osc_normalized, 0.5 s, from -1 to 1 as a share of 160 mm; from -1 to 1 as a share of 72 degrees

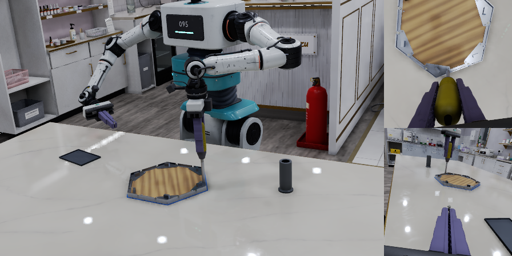R 365 -250 79, 17 96 -23, 98 -17 0, 2. L 439 337 142, -1 1 -100, -83 -56 0, 34. Base. Camera 1464 1358 721, -66 -68 -34, -70 71 -7

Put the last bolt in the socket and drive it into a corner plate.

[0.000, 0.000, 0.000, 0.000, 0.000, 0.000, 1.00, -0.004, 0.003, -0.055, 0.000, 0.000, 0.000, 0.63, 0.000, 0.000, 0.000]
